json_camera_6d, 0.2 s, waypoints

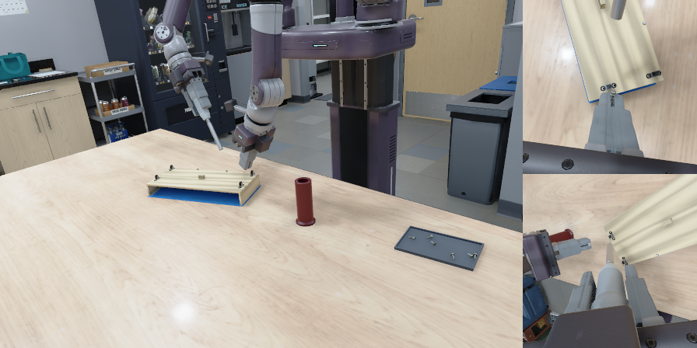R -165 -184 1089, 42 90 -7, -57 32 76, 35. L -41 -30 1034, -24 69 68, 74 -33 59, 2. Base. Camera 487, -10 -92 -39
{"right": {"position": [-0.165, -0.184, 1.089], "rotation": [-0.707, 0.282, -0.649, -0.569, 0.320, 0.758], "gripper": 0.035}, "left": {"position": [-0.041, -0.030, 1.034], "rotation": [-0.633, -0.645, 0.428, 0.735, -0.326, 0.594], "gripper": 0.002}, "base": [0.000, 0.000, 0.000]}

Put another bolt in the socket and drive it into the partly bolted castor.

{"right": {"position": [-0.139, -0.179, 1.068], "rotation": [-0.732, 0.307, -0.608, -0.479, 0.403, 0.780], "gripper": 0.000}, "left": {"position": [-0.024, -0.032, 1.017], "rotation": [-0.649, -0.603, 0.464, 0.734, -0.336, 0.590], "gripper": 0.000}, "base": [0.000, 0.000, 0.000]}
